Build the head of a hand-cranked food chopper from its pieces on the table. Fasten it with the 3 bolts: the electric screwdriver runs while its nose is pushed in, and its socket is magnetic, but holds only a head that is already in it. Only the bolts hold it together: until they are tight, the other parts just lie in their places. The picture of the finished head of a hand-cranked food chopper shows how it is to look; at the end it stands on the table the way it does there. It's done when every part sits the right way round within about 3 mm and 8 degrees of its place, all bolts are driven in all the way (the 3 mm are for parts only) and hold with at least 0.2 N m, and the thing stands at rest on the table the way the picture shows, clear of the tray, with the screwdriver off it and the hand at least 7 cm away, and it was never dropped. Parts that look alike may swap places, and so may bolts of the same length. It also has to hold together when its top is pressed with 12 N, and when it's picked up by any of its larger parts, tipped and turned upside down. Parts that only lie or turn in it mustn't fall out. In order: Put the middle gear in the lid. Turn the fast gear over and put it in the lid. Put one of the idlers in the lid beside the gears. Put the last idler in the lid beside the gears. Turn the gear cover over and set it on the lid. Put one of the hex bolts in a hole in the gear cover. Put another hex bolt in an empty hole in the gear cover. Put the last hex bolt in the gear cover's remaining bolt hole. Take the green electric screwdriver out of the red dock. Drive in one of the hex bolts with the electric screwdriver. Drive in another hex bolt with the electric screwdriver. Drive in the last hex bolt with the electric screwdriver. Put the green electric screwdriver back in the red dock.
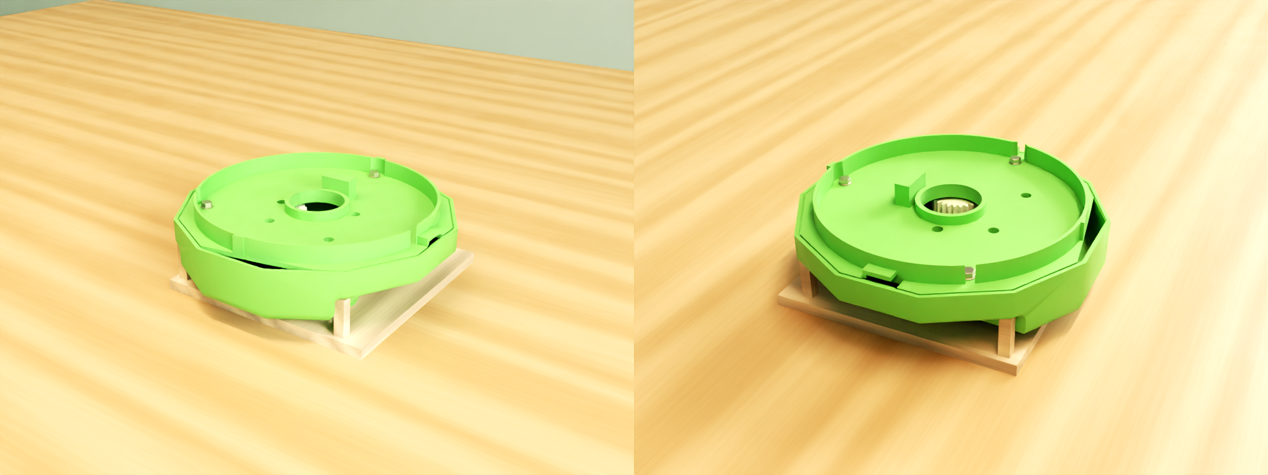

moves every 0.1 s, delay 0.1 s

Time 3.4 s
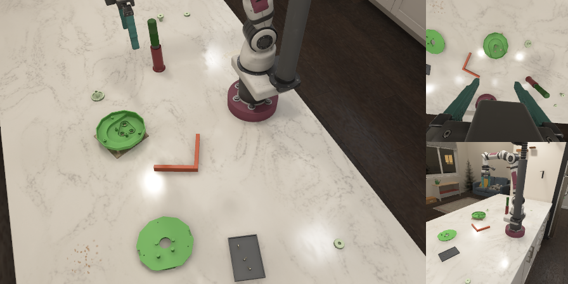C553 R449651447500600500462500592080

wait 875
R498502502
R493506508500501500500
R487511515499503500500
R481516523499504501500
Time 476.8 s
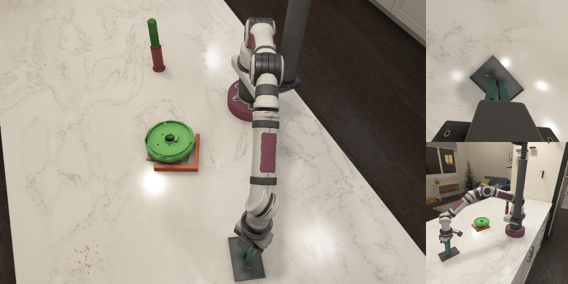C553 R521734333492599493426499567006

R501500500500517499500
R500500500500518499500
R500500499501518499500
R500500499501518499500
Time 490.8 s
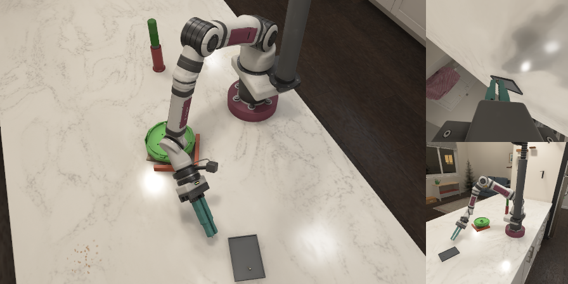C553 R499726346537557427552552568006

R481497516499494518500
R481497518500493517500
R482498518501493517500
R483498518501493517500
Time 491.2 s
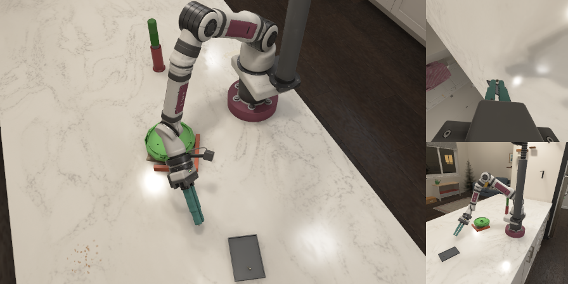C553 R491725354528565430530564571006

R483497519501492517500
R483497519502491516500
R483497519502492516500
R485498520503491516500
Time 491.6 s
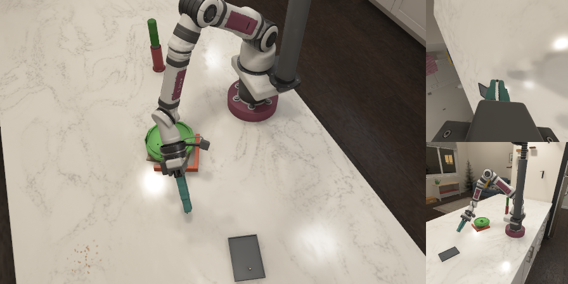C553 R483724362519572433504567574006

R485498521504491516500
R486497521504490515500
R486497521504490515500
R487497521505490514500
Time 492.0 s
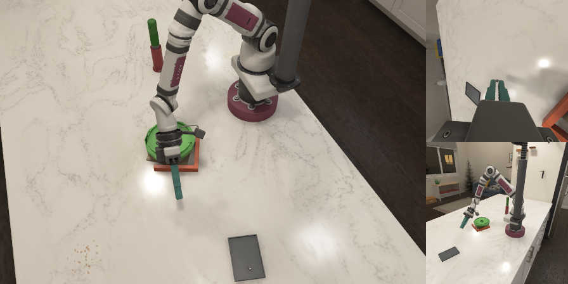C553 R477722371511579439478562576006

R487497522505489514500
R488497522506489514500
R489497522507489513500
R489497523507488513500
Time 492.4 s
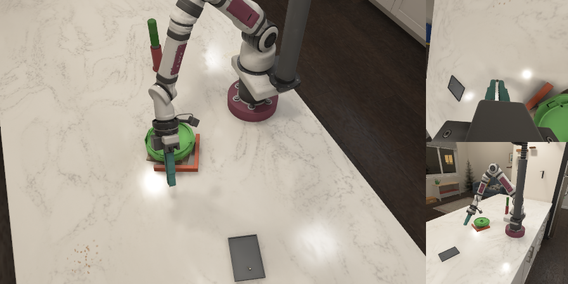C553 R471721381503584446454549574006

R489497523507487512500
R491497523508487511500
R491497523508487511500
R492497523508487510500
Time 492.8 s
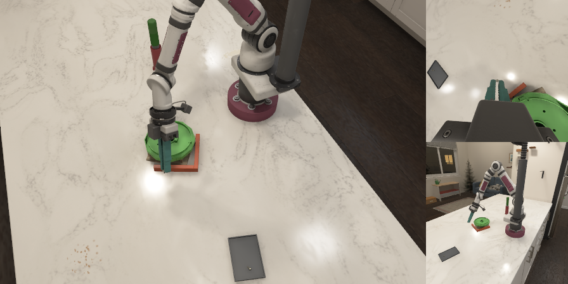C553 R467719391497589455433531567006

R493497524509487510500
R493497524509487509500
R494497524509486508500
R495499524510486507500
